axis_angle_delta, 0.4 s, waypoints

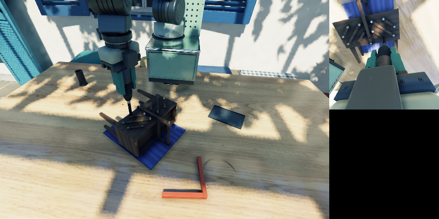R 443 -103 245, 1 0 -100, 87 -49 1, 32. Camera 816 61 502, -74 -9 -66, -14 99 1

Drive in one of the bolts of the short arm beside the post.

position: -0.1 0.0 -0.4; rotation: -0.43 0.90 -0.03 0.3; gripper: 2.2
